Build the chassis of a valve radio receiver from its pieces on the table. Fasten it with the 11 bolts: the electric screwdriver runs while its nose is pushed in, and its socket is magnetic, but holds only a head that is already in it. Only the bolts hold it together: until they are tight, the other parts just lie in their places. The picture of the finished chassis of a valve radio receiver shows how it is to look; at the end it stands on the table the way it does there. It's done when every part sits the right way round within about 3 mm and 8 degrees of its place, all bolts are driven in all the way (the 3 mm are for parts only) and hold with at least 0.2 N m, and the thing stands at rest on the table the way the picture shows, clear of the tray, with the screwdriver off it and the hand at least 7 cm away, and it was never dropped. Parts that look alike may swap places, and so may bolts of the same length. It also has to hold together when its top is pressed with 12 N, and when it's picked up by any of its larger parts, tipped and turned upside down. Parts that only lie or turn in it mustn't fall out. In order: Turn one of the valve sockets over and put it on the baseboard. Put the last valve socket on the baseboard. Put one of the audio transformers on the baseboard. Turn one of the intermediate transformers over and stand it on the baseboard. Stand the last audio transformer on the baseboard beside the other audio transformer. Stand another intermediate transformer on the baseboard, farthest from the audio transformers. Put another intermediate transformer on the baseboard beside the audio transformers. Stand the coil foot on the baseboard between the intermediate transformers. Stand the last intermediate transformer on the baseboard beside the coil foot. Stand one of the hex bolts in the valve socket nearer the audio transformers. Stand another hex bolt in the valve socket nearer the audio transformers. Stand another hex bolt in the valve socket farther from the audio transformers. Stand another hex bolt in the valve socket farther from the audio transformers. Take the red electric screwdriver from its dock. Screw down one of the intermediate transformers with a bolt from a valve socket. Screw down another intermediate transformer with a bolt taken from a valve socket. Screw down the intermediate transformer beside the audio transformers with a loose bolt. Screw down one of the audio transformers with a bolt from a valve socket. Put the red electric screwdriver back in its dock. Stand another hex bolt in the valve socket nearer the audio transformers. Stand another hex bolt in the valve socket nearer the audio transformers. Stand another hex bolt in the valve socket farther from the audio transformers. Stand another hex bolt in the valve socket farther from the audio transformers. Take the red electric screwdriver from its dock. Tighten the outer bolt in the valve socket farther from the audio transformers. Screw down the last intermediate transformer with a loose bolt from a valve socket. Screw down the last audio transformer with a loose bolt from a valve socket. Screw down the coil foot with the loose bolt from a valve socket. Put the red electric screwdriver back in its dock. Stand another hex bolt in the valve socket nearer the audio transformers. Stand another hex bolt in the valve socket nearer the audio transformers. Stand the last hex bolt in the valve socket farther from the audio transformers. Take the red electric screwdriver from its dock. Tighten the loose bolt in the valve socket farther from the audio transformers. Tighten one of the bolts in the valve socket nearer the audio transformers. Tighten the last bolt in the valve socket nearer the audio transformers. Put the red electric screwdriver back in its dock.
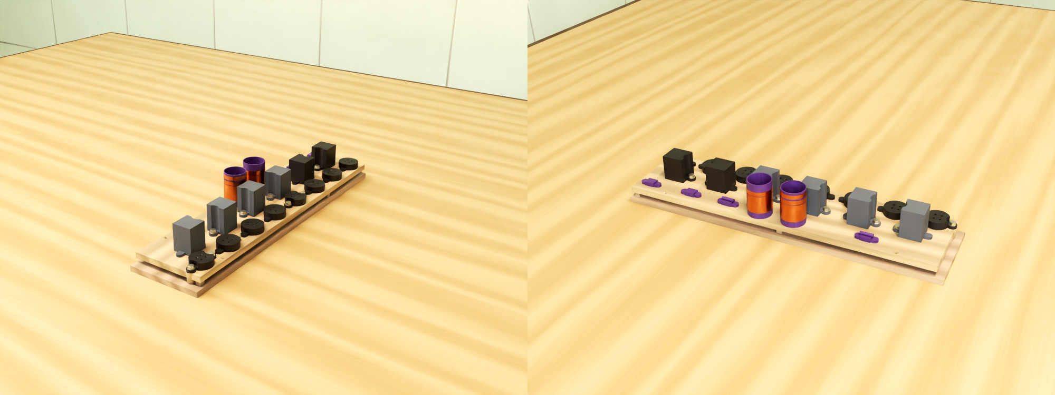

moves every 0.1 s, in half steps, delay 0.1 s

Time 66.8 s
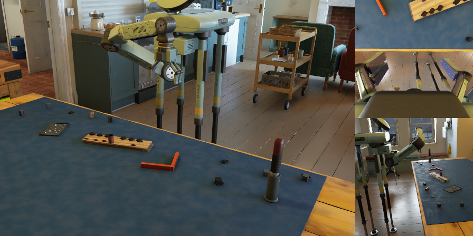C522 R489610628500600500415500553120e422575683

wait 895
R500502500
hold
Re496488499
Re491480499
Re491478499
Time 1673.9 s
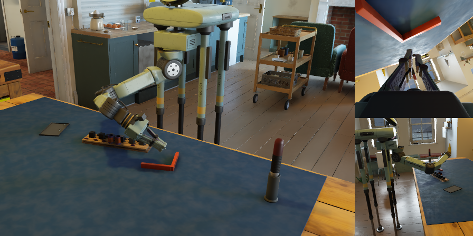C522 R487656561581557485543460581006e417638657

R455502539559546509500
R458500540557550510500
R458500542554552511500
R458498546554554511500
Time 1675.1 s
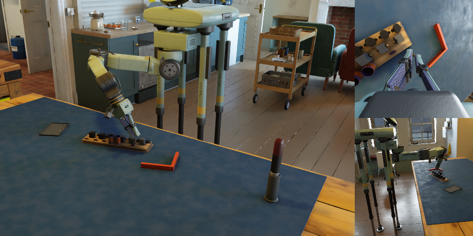C522 R458656589546588487559459430006e404597684

R455500543533568511500
R455498543529568512500e511450536
R453500544525570513500e504476541
R455500543522572512500e500494540
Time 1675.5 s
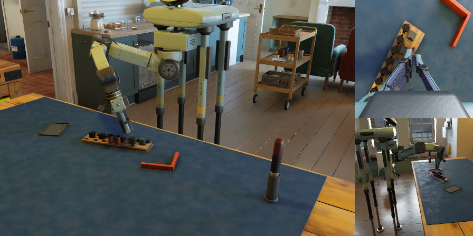C522 R448656599532594489516483403006e407583692

R457500543521572513500e500502540
R457500543519574513500e500508540
R457500544515574514500
R458502546512574513500e507482542
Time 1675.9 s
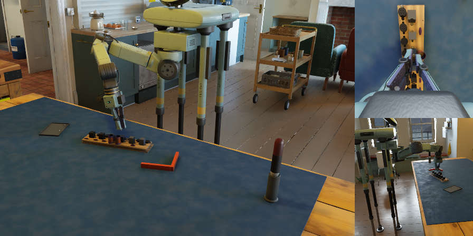C522 R439656608517598490464497407006e407583701

R462506541508566512500e502498535
R468514531505554511500
R479528521504536507500
R489540512501518504500
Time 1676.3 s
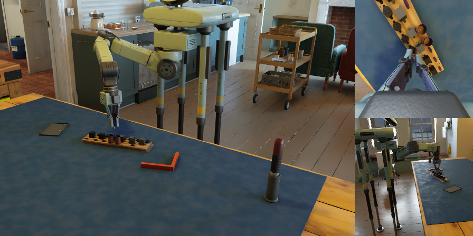C522 R430658617503600491424497435006e408580709

R495542506
R501536502500502500500
R502522499
R502510499
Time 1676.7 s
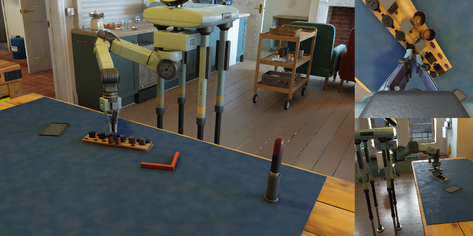C522 R429666619501600492419496442006e407582709

hold
hold
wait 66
R498502499
R498506499
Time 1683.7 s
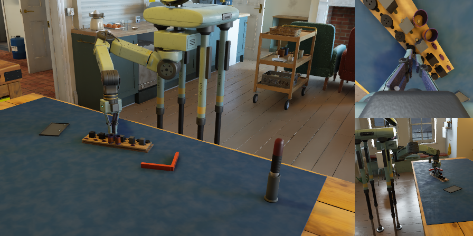C522 R429667619501600492419496442006e407582709

R498506499
R498504499
R499504498
R500504500
